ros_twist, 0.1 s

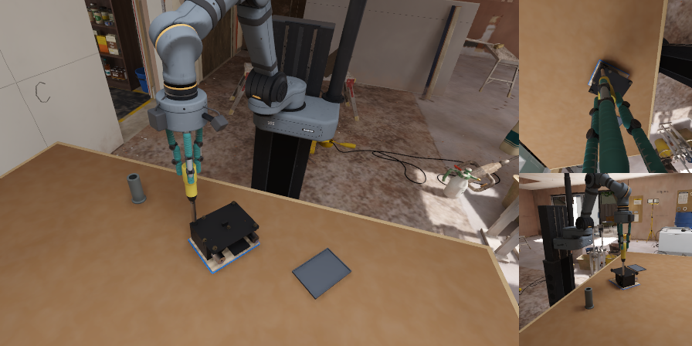R 529 -147 271, 1 0 -100, -83 -55 -1, 34. Base. Camera 998 124 704, -76 -16 -63, -26 96 8

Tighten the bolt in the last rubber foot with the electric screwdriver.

twist: {linear: {x: -0.001, y: 0.000, z: -0.004}, angular: {x: 0.00, y: 0.00, z: 0.00}}
gripper: {position: 0.000}
cmd_vel: {linear: {x: 0.000, y: 0.000}, angular: {z: 0.00}}
